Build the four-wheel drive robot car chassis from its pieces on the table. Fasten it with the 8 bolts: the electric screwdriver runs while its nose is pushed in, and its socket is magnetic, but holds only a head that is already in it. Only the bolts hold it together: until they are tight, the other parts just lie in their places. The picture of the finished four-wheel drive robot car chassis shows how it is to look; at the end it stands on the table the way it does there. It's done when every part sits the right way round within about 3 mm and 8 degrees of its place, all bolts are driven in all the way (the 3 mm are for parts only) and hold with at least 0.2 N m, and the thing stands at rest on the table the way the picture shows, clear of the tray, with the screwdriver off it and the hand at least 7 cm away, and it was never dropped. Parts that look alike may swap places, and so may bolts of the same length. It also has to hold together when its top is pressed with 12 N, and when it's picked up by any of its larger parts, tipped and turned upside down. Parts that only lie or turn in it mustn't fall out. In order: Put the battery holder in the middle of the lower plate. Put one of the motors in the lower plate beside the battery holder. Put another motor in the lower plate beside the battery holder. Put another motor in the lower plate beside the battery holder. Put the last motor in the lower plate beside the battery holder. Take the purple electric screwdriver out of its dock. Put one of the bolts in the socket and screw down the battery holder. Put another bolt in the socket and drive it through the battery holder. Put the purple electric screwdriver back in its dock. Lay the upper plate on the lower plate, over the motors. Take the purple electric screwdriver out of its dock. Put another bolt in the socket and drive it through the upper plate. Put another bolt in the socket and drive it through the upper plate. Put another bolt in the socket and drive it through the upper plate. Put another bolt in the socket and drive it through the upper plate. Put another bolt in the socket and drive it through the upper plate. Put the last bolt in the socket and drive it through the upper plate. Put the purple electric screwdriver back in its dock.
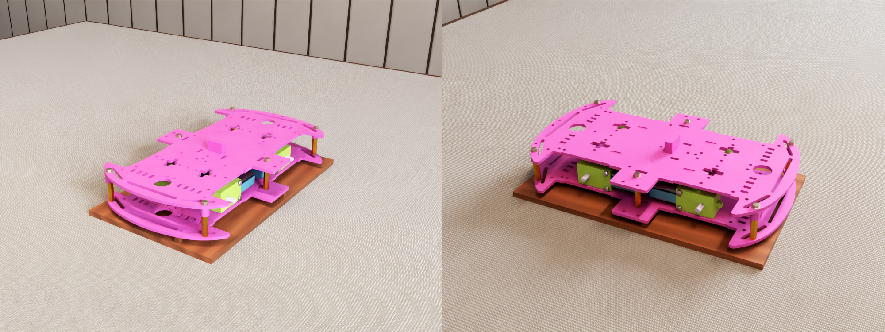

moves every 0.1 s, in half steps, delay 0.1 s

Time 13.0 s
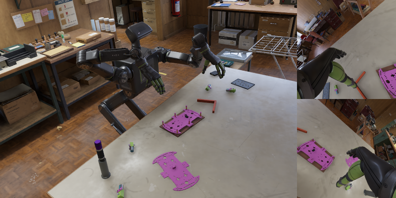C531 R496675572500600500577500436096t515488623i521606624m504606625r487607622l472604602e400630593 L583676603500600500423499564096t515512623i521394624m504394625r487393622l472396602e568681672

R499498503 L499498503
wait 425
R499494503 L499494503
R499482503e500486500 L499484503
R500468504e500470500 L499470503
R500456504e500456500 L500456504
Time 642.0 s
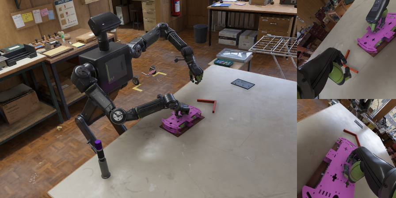C531 R532736582502600507575494566000t518538606i518557608m506545563r489543555l478542551e442700546 L563710640500600501451499587005t518467607i518439608m506456574r490460566l479461559e516637723

R497500499500500500500t500506497
R499500498500494500500
hold
R499498498500496500500
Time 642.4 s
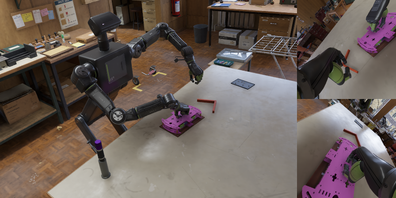C531 R532736582502600507575494566000t518538606i518556608m506545563r489543555l478542551e442700546 L563709640500600501450499587005t518467607i518439608m506456574r490460566l479461559e516637723

hold
hold
hold
hold
Re502514525
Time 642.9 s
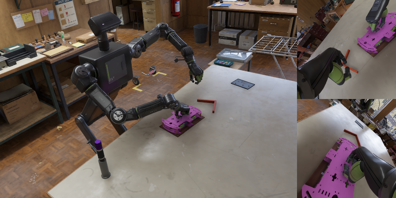C531 R532736582502600507574494567000t518538606i518556608m506545563r489543555l478542551e442700546 L563710640500600501450499587005t518467607i518439608m506456574r490460566l479461559e516637723

hold
hold
hold
hold
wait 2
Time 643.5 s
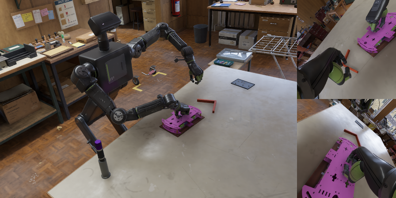C531 R532736582502600507574494567000t518538607i518556608m506545563r489543555l478542551e442701549 L563710640500600501450499587005t518467607i518439608m506456574r490460566l479461559e516637723

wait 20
R500500500
R500498500500502500500
R499498498
hold
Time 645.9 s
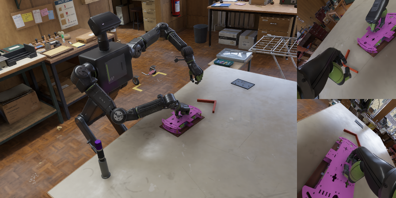C531 R532736582502600507574494567000t518538607i519556608m506545563r489543555l478542551e443701549 L563710640500600501450499587005t518467607i518439608m506456574r490460566l479461559e516637723

R501498497499498498500
hold
R498498501
hold
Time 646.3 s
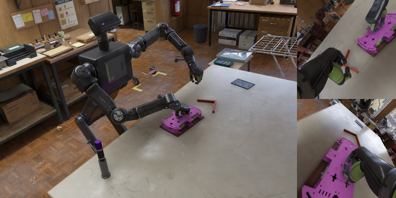C531 R533736582502600506574494568000t518538607i519556608m506545563r489543555l478542551e443701549 L563710640500600501450499587005t518467607i518439608m506456574r490460566l479461559e516637723

R497498502
R496498500500502500500
R497500499
R499498498502502499500
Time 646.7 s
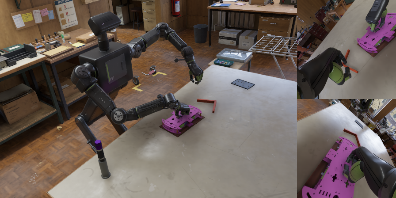C531 R533736582502600506574494567000t518538607i519556608m506545563r489543555l478542551e442701549 L563710640500600501450499587005t518467607i518439608m506456574r490460566l479461559e516637723

R498498497
hold
hold
R496498500500498500500
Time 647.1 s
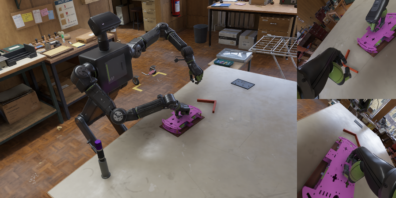C531 R533736582503600507574493566000t518538607i519556608m506545563r489543555l478542551e442702549 L563710640500600501450499587005t518467607i518439608m506456574r490460566l479461559e516637723

hold
R497498499500498500500
R497498499500498500500
R499498498
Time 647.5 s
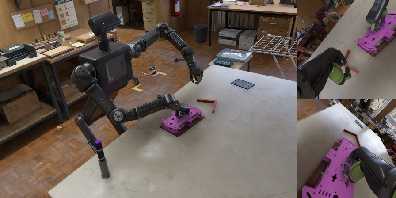C531 R532736582502600507574494567000t518538607i518556608m506545563r489543555l478542551e442701549 L563710640500600501450499587005t518467607i518439608m506456574r490460566l479461559e516637723

hold
R500498500500502500500
R500498500500504500500
R498500501
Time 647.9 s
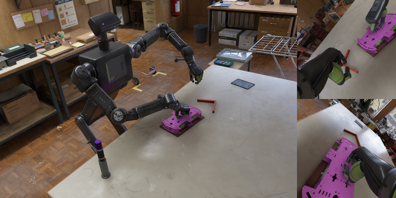C531 R533736582502600507574494567000t518538607i519556608m506545563r489543555l478542551e443701549 L563710640500600501450499587005t518467607i518439608m506456574r490460566l479461559e516637723

hold
R496498500500498500500
hold
hold
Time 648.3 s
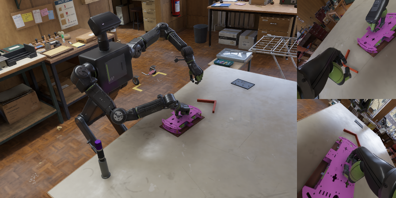C531 R532736582502600507574494567000t518538607i519556608m506545563r489543555l478542551e442701549 L563710640500600501450499587005t518467607i518439608m506456574r490460566l479461559e516637723

hold
hold
Re502508515
hold
hold
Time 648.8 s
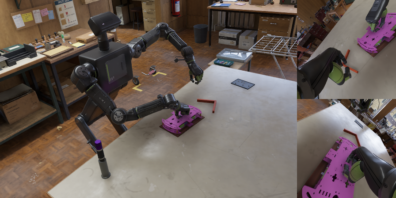C531 R532736582502600507574494567000t518538607i519556608m506545563r489543555l478542551e442702550 L563710640500600501450499587005t518467607i518439608m506456574r490460566l479461559e516637723

hold
hold
hold
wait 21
R497498502500504500500
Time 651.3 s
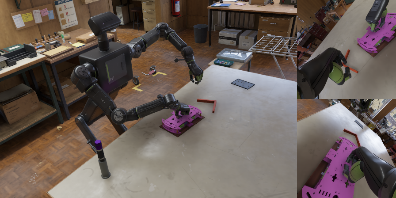C531 R532736582502600507574494567000t518538607i519556608m506545563r489543555l478542551e442703551 L563710640500600501450499587005t518467607i518439608m506456574r490460566l479461559e516637723

R496498505500506500500
R496498505500508500500
R498498504500506500500
R497498502500500500500
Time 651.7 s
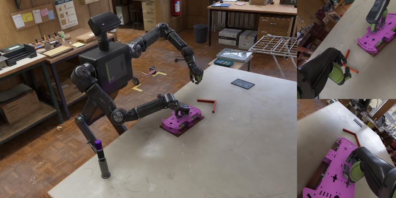C531 R532736582502600507577494564000t518538607i518556608m506545563r489543555l478542551e442703551 L563710640500600501450499587005t518467607i518439608m506456574r490460566l479461559e516637723

R494498502499492498500
R496498500499490498500
R494498499500492500500
R497498499
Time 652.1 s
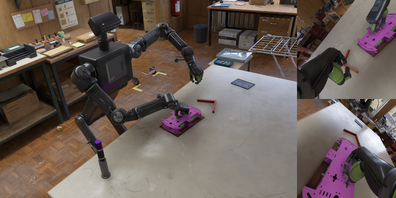C531 R532736583502600506574494566000t517538607i519556608m506545563r489543555l478542551e442703551 L563710640500600501450499587005t518467607i518439608m506456574r490460566l479461559e516637723

R499500503500502500500t501506497
R499498503500506500500
R498498501500510500500
R497498499500510500500
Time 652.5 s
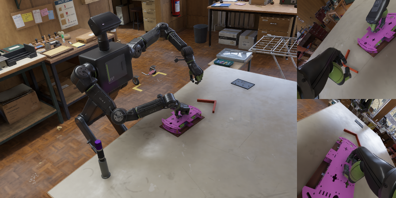C531 R532736583502600506575494566000t517538607i519556608m506545563r489543555l478542551e442703551 L563710640500600501450499587005t518467607i518439608m506456574r490460566l479461559e516637723

R496498498500506500500
R498498497
R498498497499496498500
R501498497499492498500
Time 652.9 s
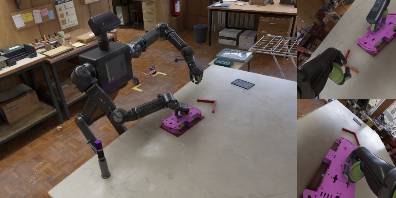C531 R532736583502600506578495562000t517538607i519556608m506545563r489543555l478542551e441704551 L563710640500600501450499587005t518467607i518439608m506456574r490460566l479461559e516637723

R502498499500490500500
R500498500500490500500
hold
R497500499502502499500t501507497
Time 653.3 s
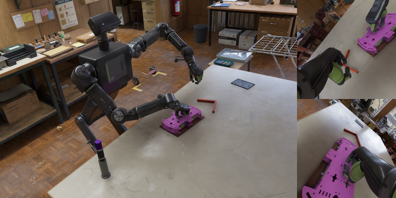C531 R533736582502600506573495568000t518538607i519556608m506545563r489543555l478542551e443702551 L563710640500600501450499587005t518467607i518439608m506456574r490460566l479461559e516637723

R494498499502506499500
R496498500500510500500
R497498502500510500500
R497498502500502500500
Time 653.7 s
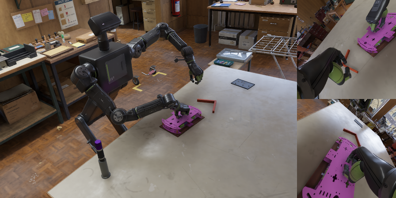C531 R532736582502600506576494565000t518538607i519556608m506545563r489543556l478542551e442703551 L563710640500600501450499587005t518467607i518439608m506456574r490460566l479461559e516637723

R497500499500496500500t501507496i501495497
hold
R497502499500498500500
hold
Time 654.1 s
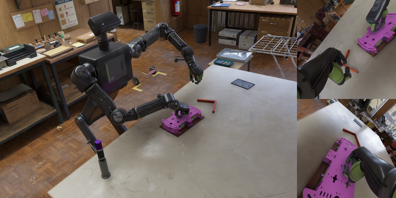C531 R532735583502600507576494565000t518539606i519555607m506546563r490543556l478542551e442703551 L563709640500600501450499587005t518467607i518439608m506456574r490460566l479461559e516637723

hold
hold
hold
hold
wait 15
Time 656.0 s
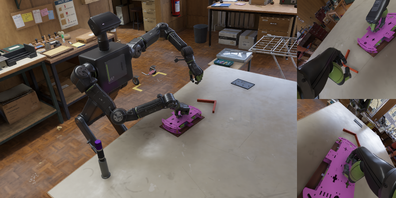C531 R532736582502600507576494565000t518539606i519555607m506545563r489543555l478542551e442703551 L563710640500600501450499587005t518467607i518439608m506456574r490460566l479461559e516637723

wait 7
Rt500503499i500497499
Rt500501500i500499500
Rt500498500i500502500
Rt500496500i499504500
Rt500490500i499510500m500499502r500499502l500499501
Rt500489501i499510500m500498506r500498504l501498503
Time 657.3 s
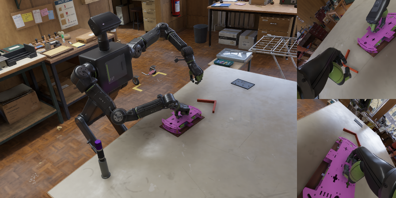C531 R532736582502600506576494565000t518537606i519557607m506545563r489543555l478542551e442703551 L563710640500600501450499587005t518467607i518439608m506456574r490460566l479461559e516637723

Ri499507500m500498507r501496505l500498506
Rt500495501m500499507r501498507l500498506
Rm500500505r500499506l500499505
Rt499497500m500500504r500501505
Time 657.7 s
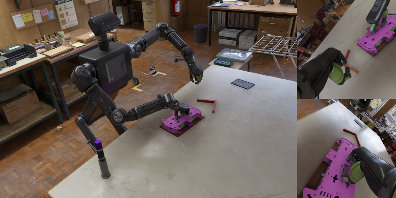C531 R532736583502600507576494565012t518527607i517567607m506543571r490540562l478539557e442703551 L563710640500600501450499587005t518467607i518439608m506456574r490460566l479461559e516637723

Rl500500502
Rr500500501l500500501
hold
hold
hold
Rt500500501
hold
hold
hold
Rt500501500
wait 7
Rt501500500
hold
hold
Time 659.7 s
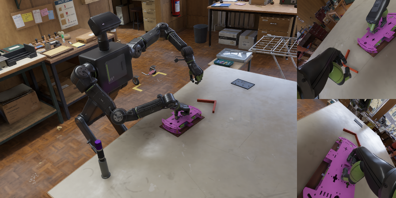C531 R532736582502600506576494565013t517527606i517567607m506543574r490540566l479539559e442703551 L563710640500600501450499587005t518467607i518439608m506456574r490460566l479461559e516637723

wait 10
Rt499500500
hold
hold
hold
Rt500500501
hold
hold
hold
R497496499t501500500
R497488499
R497474499e505488490
R497454499500502500500e508472471
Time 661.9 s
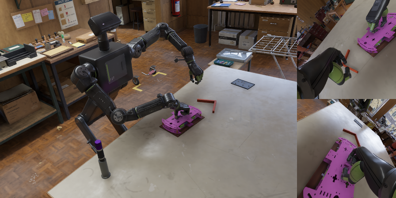C531 R532735582502600506576494565013t517527607i517567607m506543574r490540566l479539559e442703551 L563710640500600501450499587005t518467607i518439608m506456574r490460566l479461559e516637723

R491440494500508500500e505466459
R477440479498518501500
R459448462498526501500
R441466448500528500500
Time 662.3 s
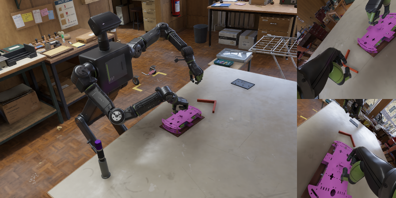C531 R530724580502600506580495560013t518527607i517567607m506543574r490540566l479539559e441698543 L563710640500600501450499587005t518467607i518439608m506456574r490460566l479461559e516637723

R430480438501526502500
R429486429499526503500
R431486425499528503500
R431486428499528503500
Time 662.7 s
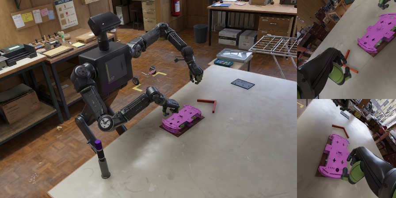C531 R516719567503600505591495542013t518527607i517567607m506543574r490540566l479539559e428701533 L563710640500600501451499587005t518467607i518439608m506456574r490460566l479461559e516637723

R430484431498526504500
R432486430497526502500
R431488428498528501500
R432486427499528503500
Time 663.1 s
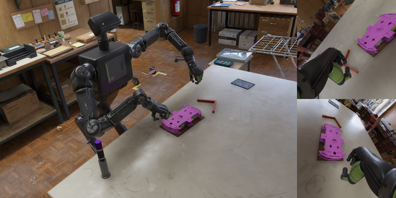C531 R500716549503600503598497519013t518527607i517567607m506543574r490540566l479539559e412702526 L563710640500600500450499587005t518467607i518439608m506456574r490460566l479461559e516637723

R431484425499526503500
R429484426499526503500
R427486426498526501500
R427488426498526501500
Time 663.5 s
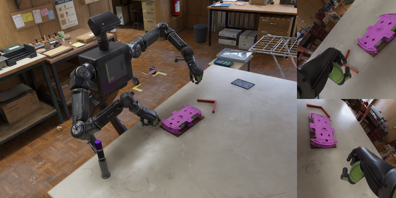C531 R484712533502600502600498498013t518527607i517567607m506543574r490540566l479539559e395700520 L563710640500600500450499587005t518467607i518439608m506456574r490460566l479461559e516637723

R429488426499528503500
R433488429499528503500
R439488434498524501500
R446490444498522501500
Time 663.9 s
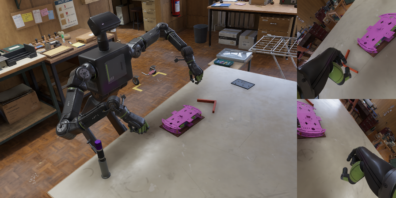C531 R469710517501600501597499477013t518527607i517567607m506543574r490540566l479539559e378695518 L563710640500600500450499587005t518467607i518439608m506456574r490460566l479461559e516637723

R455494455498518501500
R469498470499512503500
R479500482499506503500
hold
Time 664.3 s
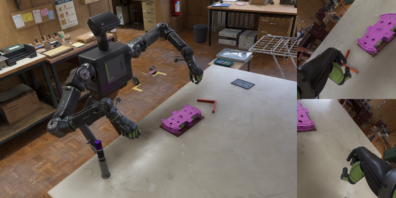C531 R461709509500600500594500467013t518527607i517567607m506543574r490540566l479539559e368690518 L563709640500600501450499587005t518467607i518439608m506456574r490460566l479461559e516637723

hold
R500498500
hold
hold
